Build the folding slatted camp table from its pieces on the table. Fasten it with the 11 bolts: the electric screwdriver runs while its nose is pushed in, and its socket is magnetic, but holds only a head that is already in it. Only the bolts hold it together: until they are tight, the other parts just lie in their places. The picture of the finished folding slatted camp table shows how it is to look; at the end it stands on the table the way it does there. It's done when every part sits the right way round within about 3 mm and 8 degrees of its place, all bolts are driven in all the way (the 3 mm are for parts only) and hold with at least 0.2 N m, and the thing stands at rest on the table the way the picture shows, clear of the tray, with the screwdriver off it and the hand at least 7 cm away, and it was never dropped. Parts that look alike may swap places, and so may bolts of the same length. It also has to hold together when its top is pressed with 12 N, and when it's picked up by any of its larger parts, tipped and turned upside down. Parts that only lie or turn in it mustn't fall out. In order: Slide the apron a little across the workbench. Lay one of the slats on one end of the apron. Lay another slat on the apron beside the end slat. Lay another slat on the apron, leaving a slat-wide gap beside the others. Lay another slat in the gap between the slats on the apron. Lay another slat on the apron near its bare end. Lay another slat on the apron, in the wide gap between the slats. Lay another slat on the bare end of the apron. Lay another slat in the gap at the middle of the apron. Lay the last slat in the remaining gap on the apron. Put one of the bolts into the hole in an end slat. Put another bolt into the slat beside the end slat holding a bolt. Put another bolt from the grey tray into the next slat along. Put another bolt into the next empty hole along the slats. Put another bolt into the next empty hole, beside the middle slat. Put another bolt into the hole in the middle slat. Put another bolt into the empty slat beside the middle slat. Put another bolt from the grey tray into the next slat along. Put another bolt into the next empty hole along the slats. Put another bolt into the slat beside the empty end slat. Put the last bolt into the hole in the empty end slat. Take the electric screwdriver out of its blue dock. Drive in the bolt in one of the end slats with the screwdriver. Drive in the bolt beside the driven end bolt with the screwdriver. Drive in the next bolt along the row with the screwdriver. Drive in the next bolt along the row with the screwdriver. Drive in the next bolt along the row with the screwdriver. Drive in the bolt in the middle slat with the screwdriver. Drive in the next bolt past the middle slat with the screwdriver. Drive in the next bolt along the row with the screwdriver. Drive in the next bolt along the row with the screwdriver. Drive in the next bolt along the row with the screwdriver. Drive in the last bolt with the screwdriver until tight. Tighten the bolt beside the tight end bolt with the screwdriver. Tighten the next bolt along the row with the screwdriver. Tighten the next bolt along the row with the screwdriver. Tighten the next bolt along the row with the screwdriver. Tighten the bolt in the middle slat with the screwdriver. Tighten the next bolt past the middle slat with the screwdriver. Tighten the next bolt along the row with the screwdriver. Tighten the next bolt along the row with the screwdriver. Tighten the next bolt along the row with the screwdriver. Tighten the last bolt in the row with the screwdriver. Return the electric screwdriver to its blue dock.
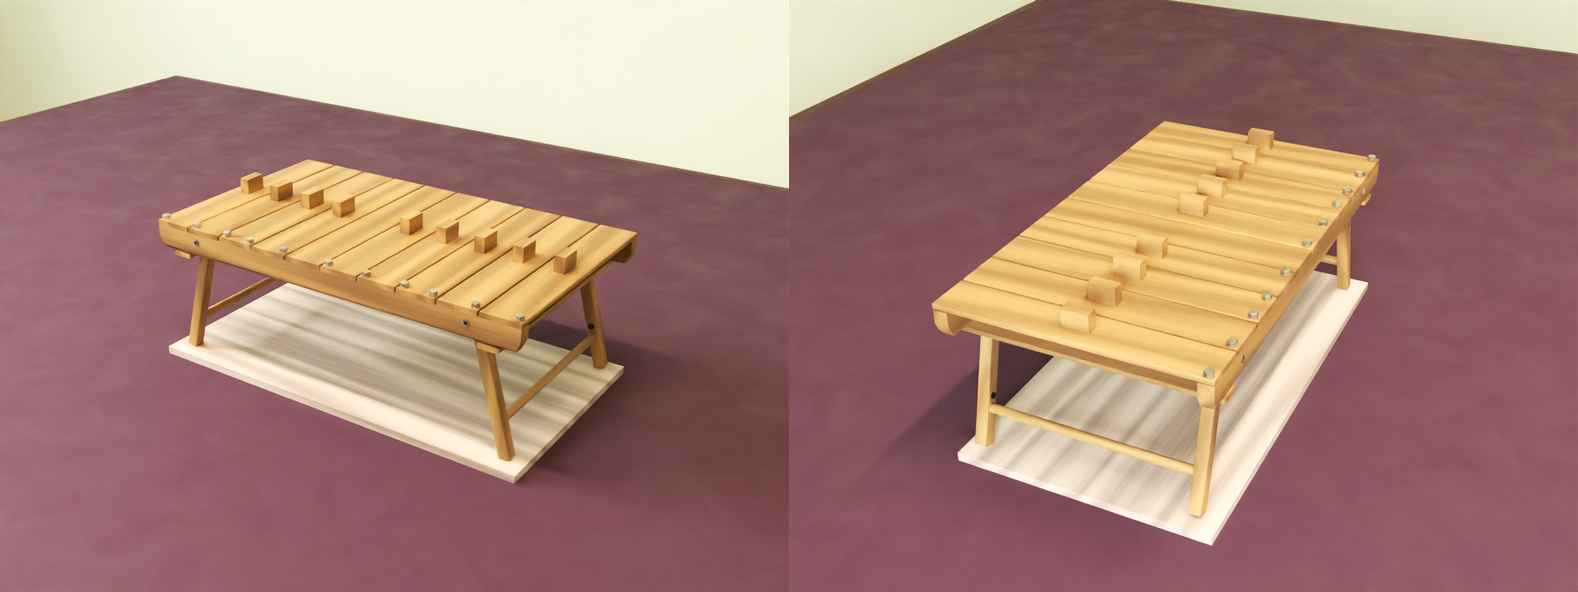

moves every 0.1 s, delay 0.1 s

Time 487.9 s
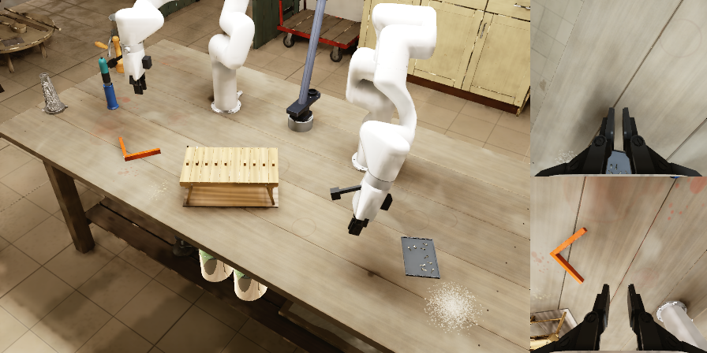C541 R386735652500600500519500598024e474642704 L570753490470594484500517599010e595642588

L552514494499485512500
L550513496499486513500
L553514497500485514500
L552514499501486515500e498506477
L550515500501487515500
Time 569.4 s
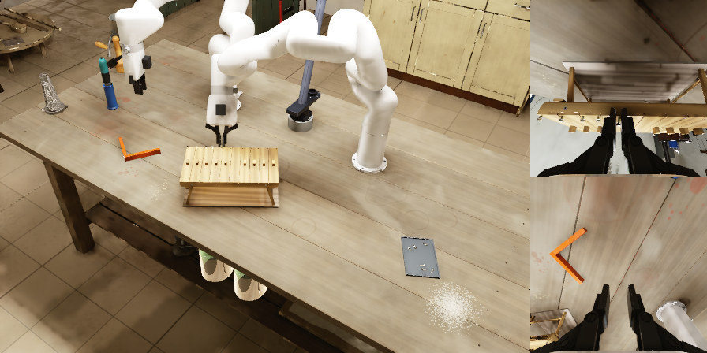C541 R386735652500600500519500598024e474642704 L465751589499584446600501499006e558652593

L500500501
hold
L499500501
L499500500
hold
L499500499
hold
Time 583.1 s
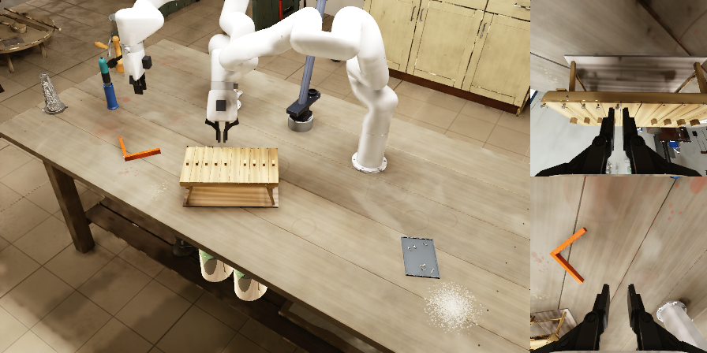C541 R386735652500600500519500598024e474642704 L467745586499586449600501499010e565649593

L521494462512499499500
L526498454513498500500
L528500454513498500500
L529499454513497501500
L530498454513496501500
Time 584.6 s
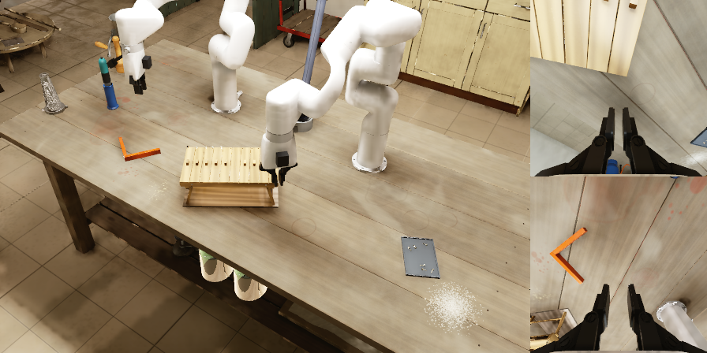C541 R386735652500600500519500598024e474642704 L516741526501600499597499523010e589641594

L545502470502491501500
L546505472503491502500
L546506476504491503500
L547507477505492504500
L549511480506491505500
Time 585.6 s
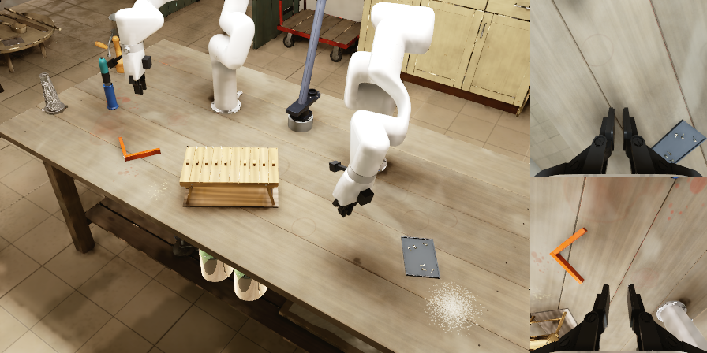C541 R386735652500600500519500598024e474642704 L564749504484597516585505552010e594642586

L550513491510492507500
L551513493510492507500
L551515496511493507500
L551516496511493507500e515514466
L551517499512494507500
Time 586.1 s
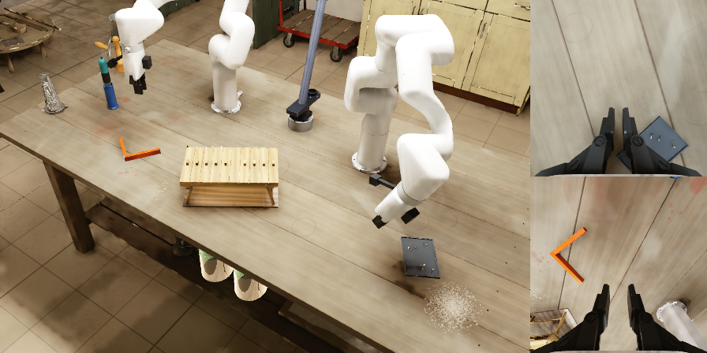C541 R386735652500600500519500598024e474642704 L590756500470590530577505564010e599647571

L549517500512494508500
L549518502512495509500
L549519504513495509500
L543518503512496508500
L535519503510497507500
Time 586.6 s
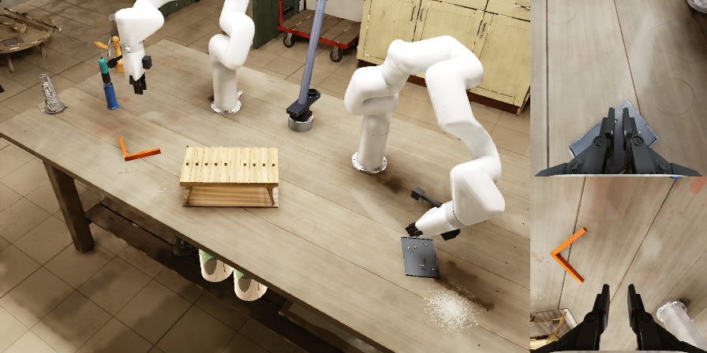C541 R386735652500600500519500598024e474642704 L615765501454577544570501572010e610660553

L520517501506499505500
L513516502504499503500
L504510500
L502506500
L501503499500500500500
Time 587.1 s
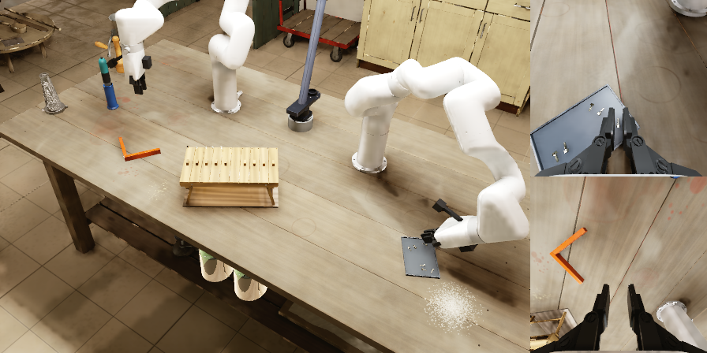C541 R386735652500600500519500598024e474642704 L624772502448570549568499573010e616668547

hold
hold
hold
hold
hold
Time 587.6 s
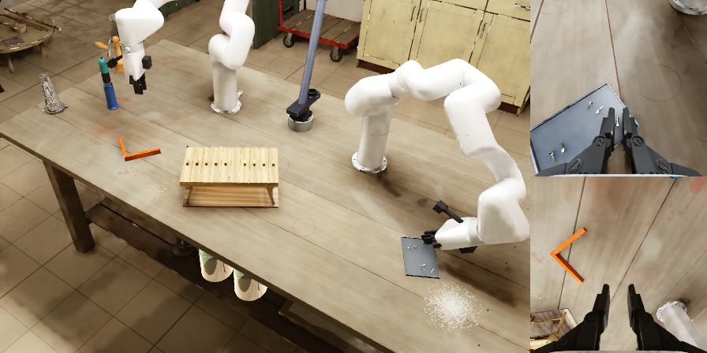C541 R386735652500600500519500598024e474642704 L624773502448570549568499573010e616668547

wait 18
L499501500
L499504500
L499506500
L500506500
L500505499
L500504499
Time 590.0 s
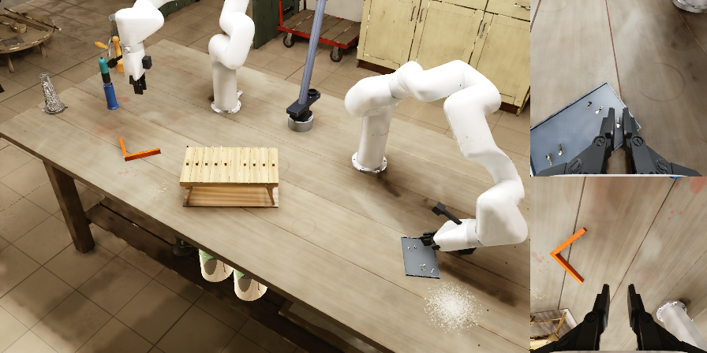C541 R386735652500600500519500598024e474642704 L624775502448570549568499573010e616669546

L499504500
L500502500
L500502500
hold
L500501500500500500490
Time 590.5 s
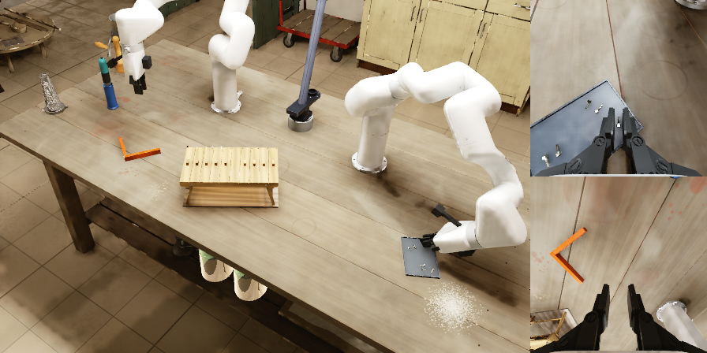C541 R386735652500600500519500598024e474642704 L623776502448570549568499573010e616670545

hold
hold
hold
hold
hold
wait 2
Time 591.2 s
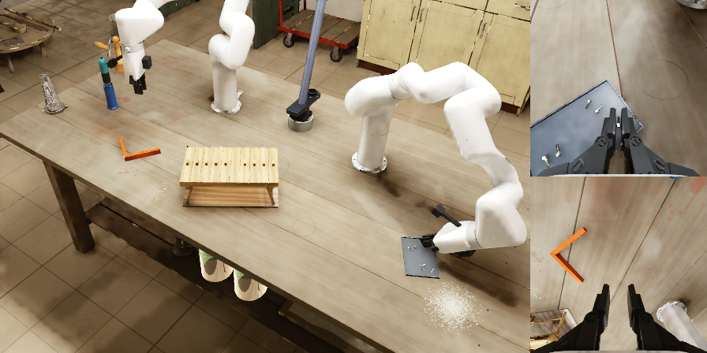C541 R386735652500600500519500598024e474642704 L623776502448570549568499573006e616670545

hold
hold
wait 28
L500499500
L500497500
L499492501
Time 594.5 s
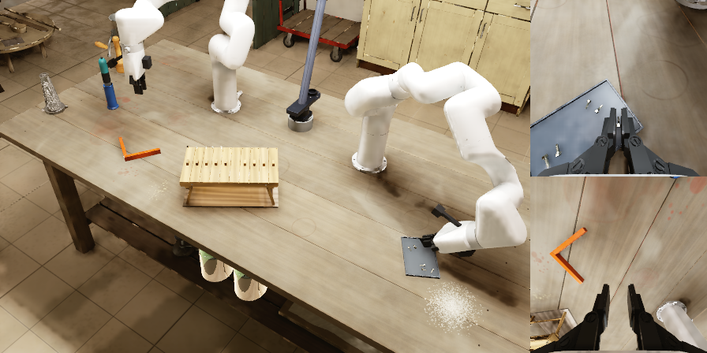C541 R386735652500600500519500598024e474642704 L623776502448569549568499573006e616670546

L497487501499501499500
L490484505497501498500
L481483510495501496500
L471484518492502494500
L463485521490503492500
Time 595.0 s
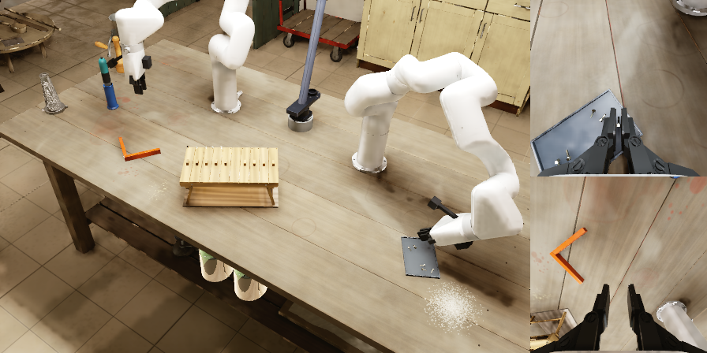C541 R386735652500600500519500598024e474642704 L618769505451574546569500573006e610659555

L457485525488504491500
L456486526488504490500
L456486525487505490500
L455486522487506491500
L452486519487508491500
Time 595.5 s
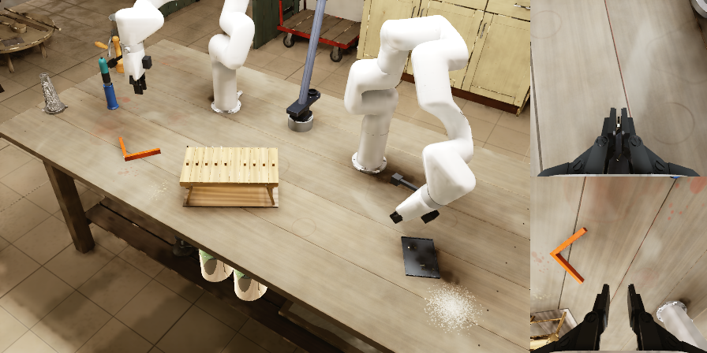C541 R386735652500600500519500598024e474642704 L597762517467589532574504567006e599643583

L451487516487509491500
L450488515487510491500
L450488515487510491500
L451489517489510491500
L451488519490511492500
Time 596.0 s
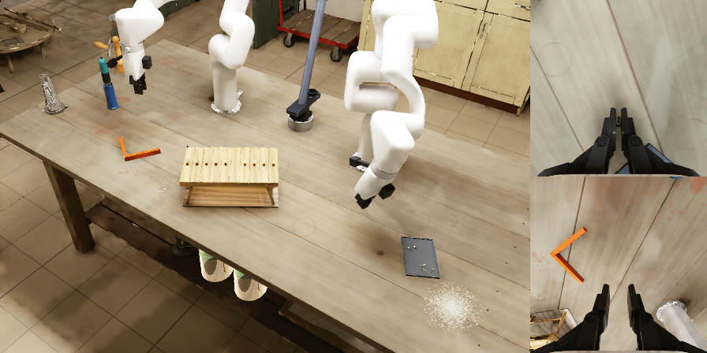C541 R386735652500600500519500598024e474642704 L572756525486598515585504553006e597641606

L451489522491512493500
L453490524492512494500
L454492528493512495500
L457492530494511497500
L458492535495511498500
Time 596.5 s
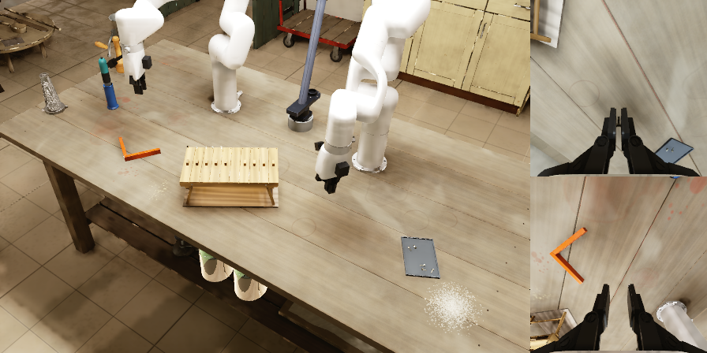C541 R386735652500600500519500598024e474642704 L548751537499600501594500534006e598642618

L460491537494511498500e506505519
L462492538494511499500
L462493537493511499500
L461494535491510499500
L459494533490509499500
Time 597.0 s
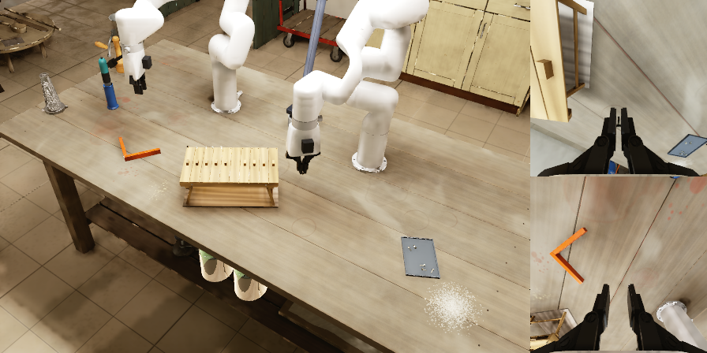C541 R386735652500600500519500598024e474642704 L527747555502599489599500515006e602644625

L458495532489507500500e493501504
L455496531489507500500
L456497528489505499500
L454495527489505499500
L453496528489504499500e472497484
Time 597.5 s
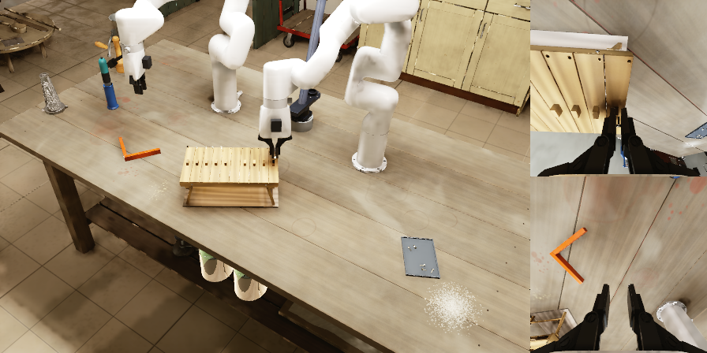C541 R386735652500600500519500598024e474642704 L505745571502595470600500504006e594644622

L455497527489503499500
L457496525490502500500e468501485
L460494522490501501500e470509514
L464498521492501501500
L468505519493501500500
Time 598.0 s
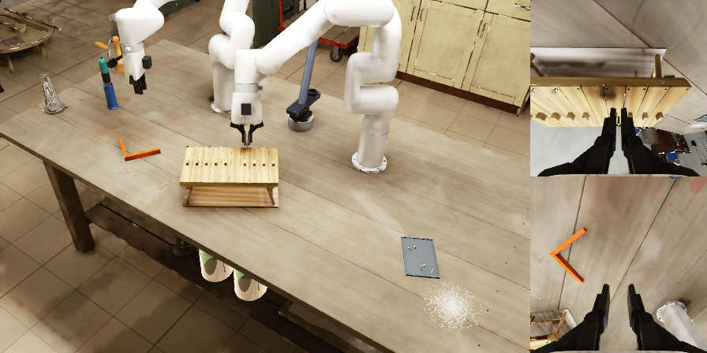C541 R386735652500600500519500598024e474642704 L483743583501588453600499500006e579646624

L473509513494501500500
L482513509496501500500
L491514504
L497512500499500501500
L499508500
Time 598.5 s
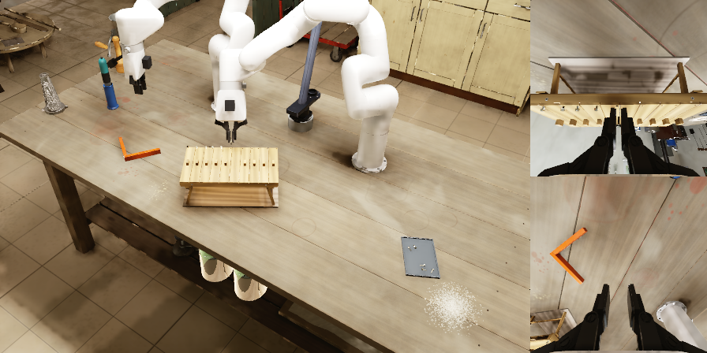C541 R386735652500600500519500598024e474642704 L473748589501584446600499499006e570654634

hold
hold
hold
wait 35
L500501500
L500502500
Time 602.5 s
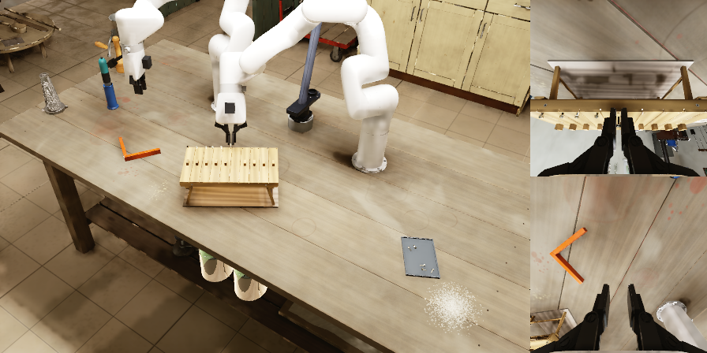C541 R386735652500600500519500598024e474642704 L473749589500584446600499499006e570654635

L500503500
L500503500
L500503500
L500502500
L499502499
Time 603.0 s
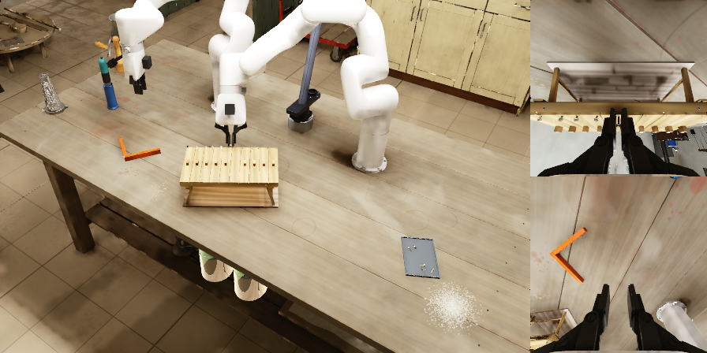C541 R386735652500600500519500598024e474642704 L473751589500584446600499499006e569655635

hold
hold
L501500499
L501500500
hold
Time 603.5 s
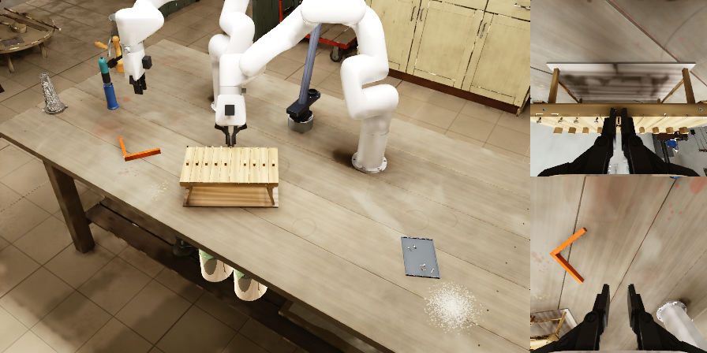C541 R386735652500600500519500598024e474642704 L473751589500584446600499499006e569655635

L500500501
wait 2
L499500500500500499500
hold
L499500499
hold
L500500499
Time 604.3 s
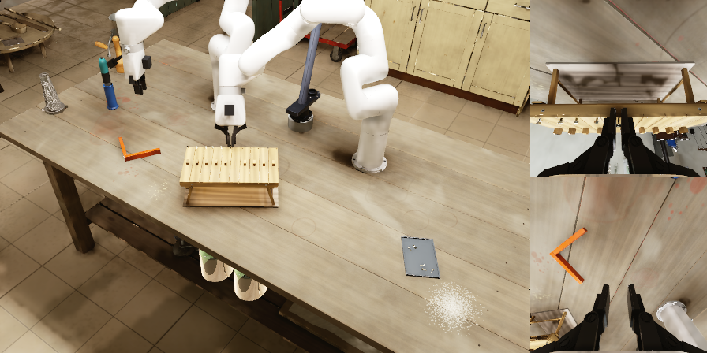C541 R386735652500600500519500598024e474642704 L473751589501584446600498499006e569655635

L500501500
L501502500
hold
L500502500
hold
hold
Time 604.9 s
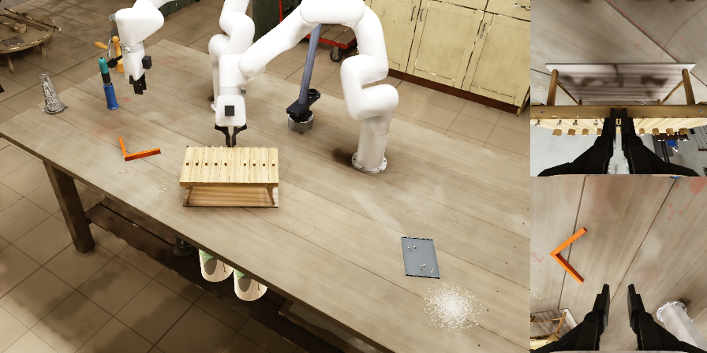C541 R386735652500600500519500598024e474642704 L473752589501584446600498499006e568655636

L500500500
hold
hold
L500500500500500500515
L500500500500500500504
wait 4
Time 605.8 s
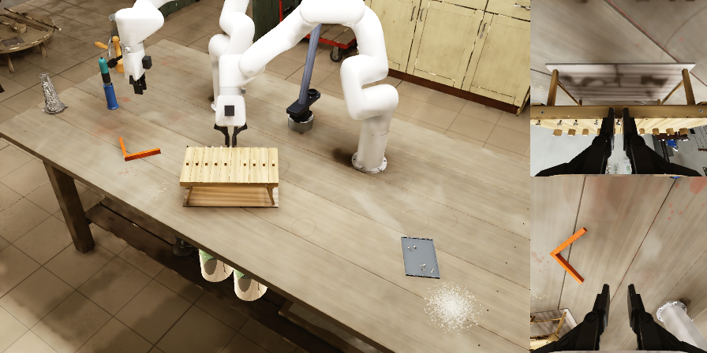C541 R386735652500600500519500598024e474642704 L473752589501584446600498499010e569655635

hold
hold
hold
hold
hold
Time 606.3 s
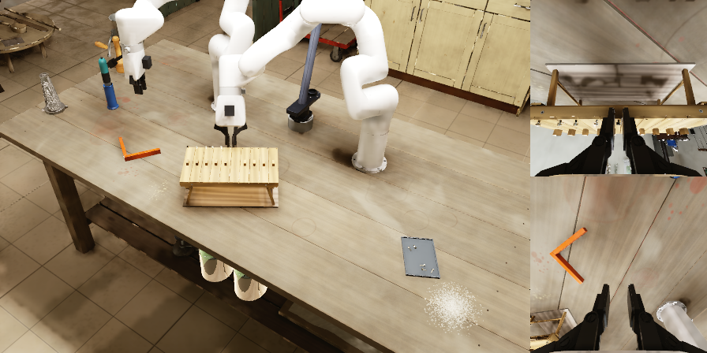C541 R386735652500600500519500598024e474642704 L473752589501584446600498499010e569655636

hold
hold
hold
hold
hold
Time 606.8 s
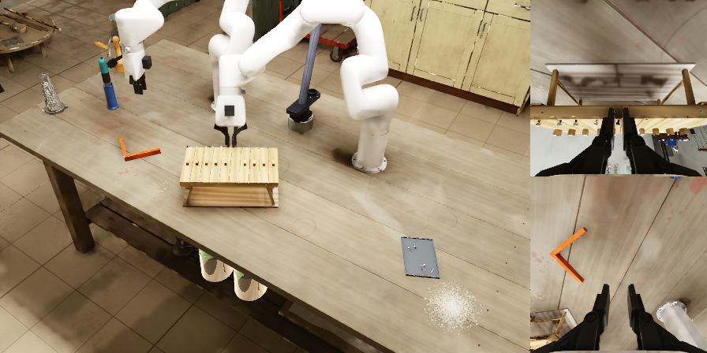C541 R386735652500600500519500598024e474642704 L473752589501584446600498499010e569655635

hold
hold
hold
hold
hold
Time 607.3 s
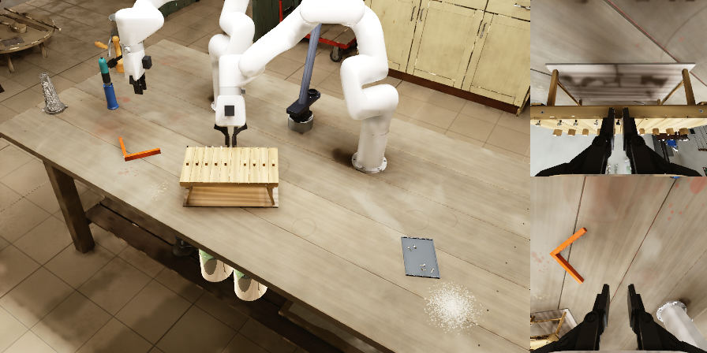C541 R386735652500600500519500598024e474642704 L473752589501584446600498499010e569655635

hold
hold
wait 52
L500498500
L500494500
L500488499
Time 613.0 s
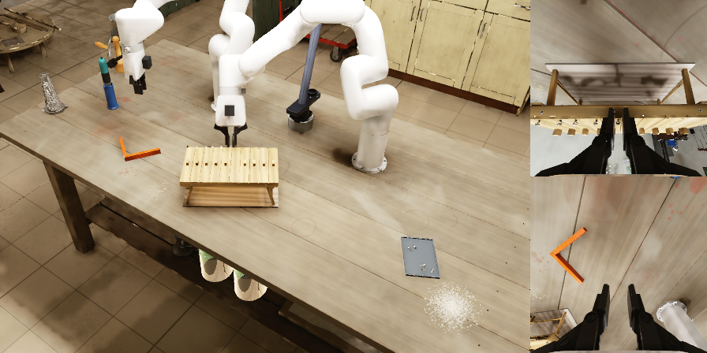C541 R386735652500600500519500598024e474642704 L473751589501584446600498499010e569655635

L501483497501500500500
L505482489504501500500
L509483479507502500500
L516488466510503499500
L520494460513504499500
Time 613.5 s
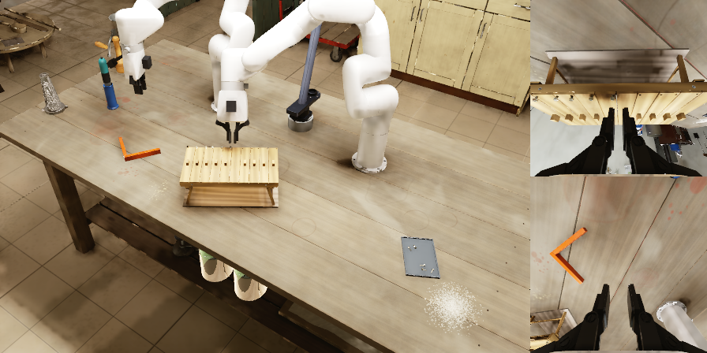C541 R386735652500600500519500598024e474642704 L476743581499588453600499496010e575648625

L524498453514504499500
L524500452513503500500
L526500452513502501500e528491427
L529500453513501501500e536498418
L531498454512499501500
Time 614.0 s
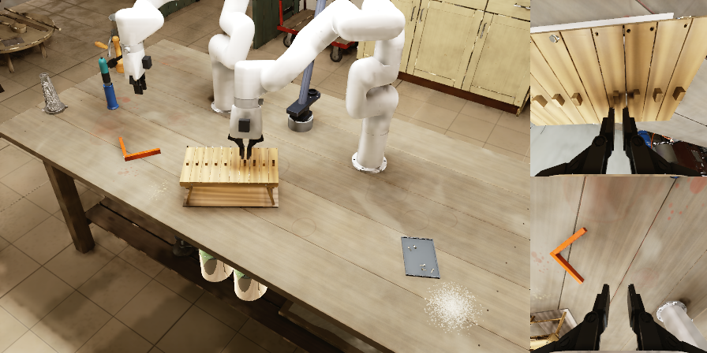C541 R386735652500600500519500598024e474642704 L490742557497597475600500491010e588642591

L532498458511499501500
L534498458510499501500e536510465
L537499457510498501500
L537499460510497501500
L540499461510496501500
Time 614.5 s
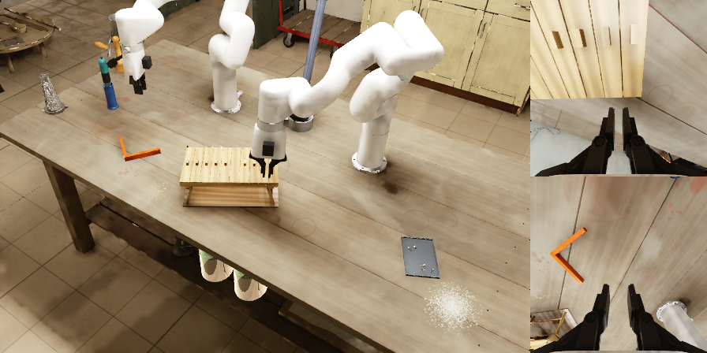C541 R386735652500600500519500598024e474642704 L508742535495600494600505494010e607648572

L541499465509496500500e529511489
L543500466509496500500
L544501468509496500500
L548503468509495500500
L546505473509496500500e521510498
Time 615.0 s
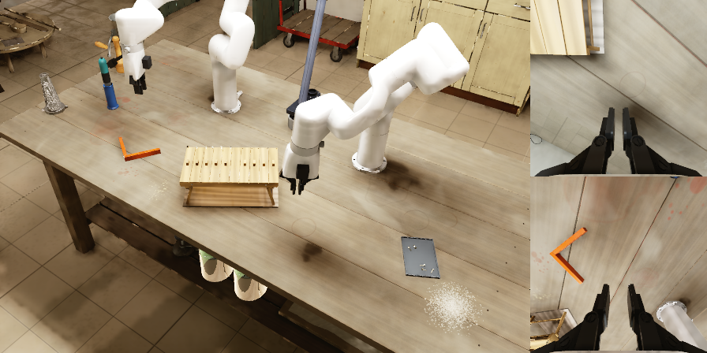C541 R386735652500600500519500598024e474642704 L530742519494599509600506502010e622654567

L548508473509495500500
L548511477509496499500
L548513480509496499500
L550515481509496499500
L551515483509495500500
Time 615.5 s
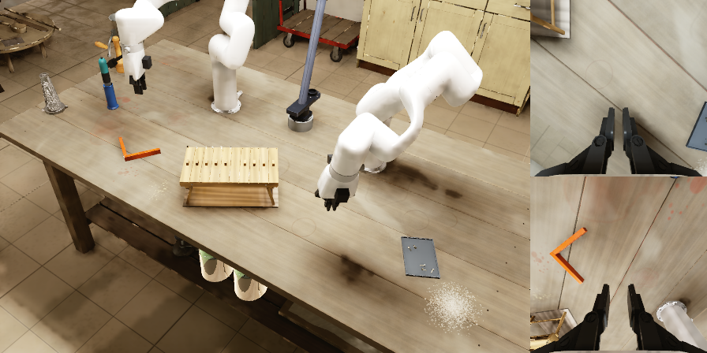C541 R386735652500600500519500598024e474642704 L555748507493597525599505511010e632660566

L551516486509496500500
L551516488509496499500
L552517491510497499500
L552516493511497499500
L552517495511498500500
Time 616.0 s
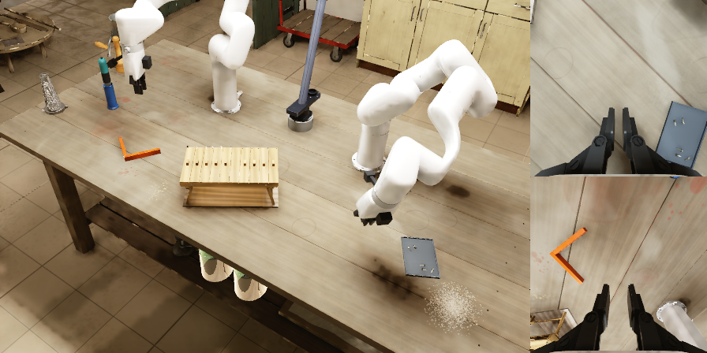C541 R386735652500600500519500598024e474642704 L582756502491591541598502518010e639666564

L551517495511499500500
L551519497511500500500
L550520499512500500500
L544520500511501501500
L537520501509501501500
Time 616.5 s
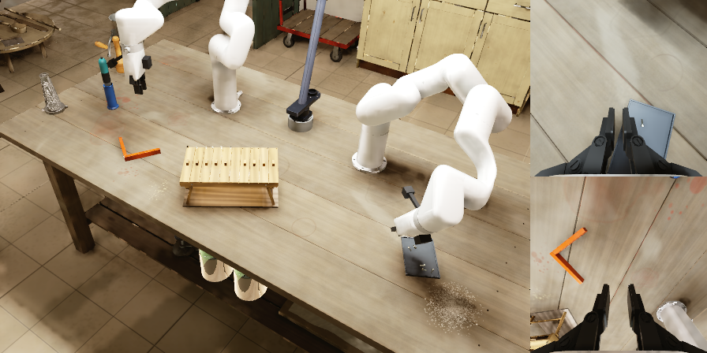C541 R386735652500600500519500598024e474642704 L607765501489581558598500520010e643676558

L525518501507501500500
L515515500
L505511499502501500500
L502508500
hold
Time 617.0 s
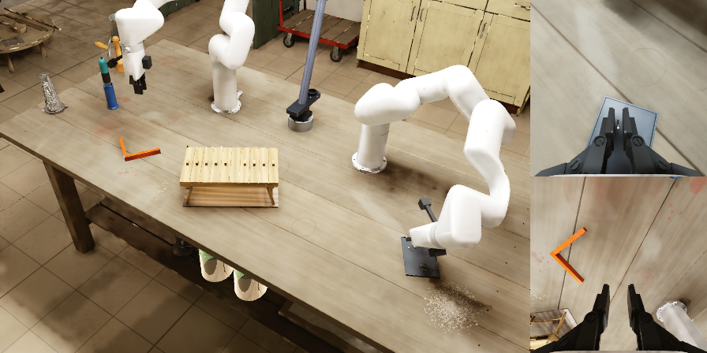C541 R386735652500600500519500598024e474642704 L615773501488576564598499519010e644682554

L500501500
hold
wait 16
L500500500500500500503
hold
L500500500500500500497
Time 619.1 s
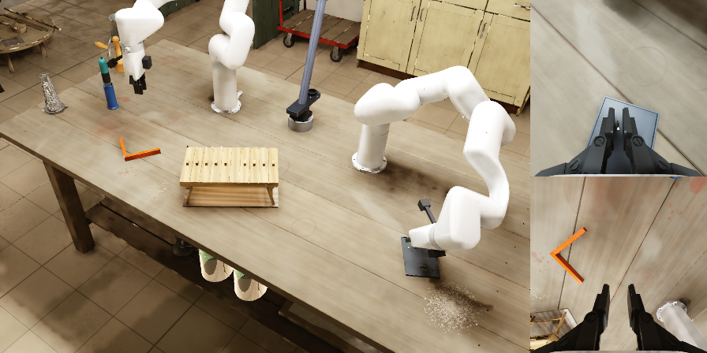C541 R386735652500600500519500598024e474642704 L615773501489577563598499518013e644682554

hold
hold
hold
hold
L500502500
L499505501
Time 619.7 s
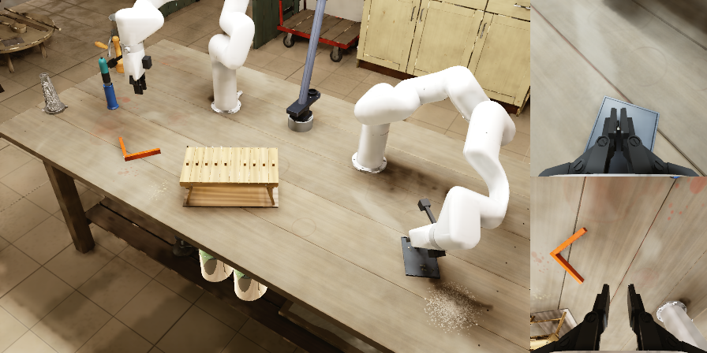C541 R386735652500600500519500598024e474642704 L615773501489577563598499518005e644682554

L499507501
L499507501
L500505500
L500504501e504504501
L500503500
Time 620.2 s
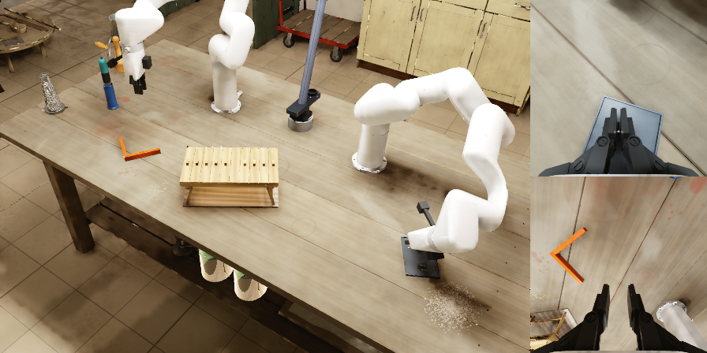C541 R386735652500600500519500598024e474642704 L615776502489577563598499518005e645683554

L500503500
hold
L500501500
L500501500499500500495
hold
hold
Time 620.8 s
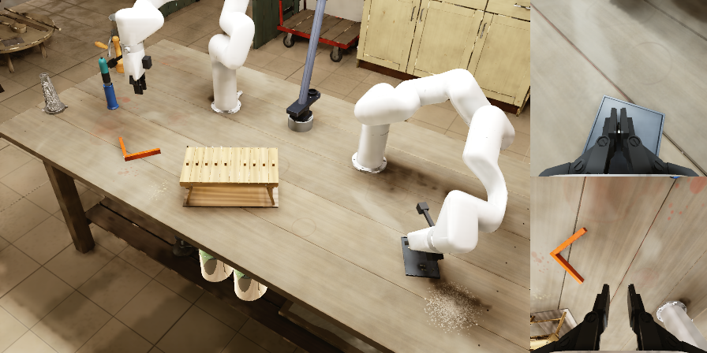C541 R386735652500600500519500598024e474642704 L615777502489577563598499518004e646684554

hold
hold
hold
L501501501
L502500501
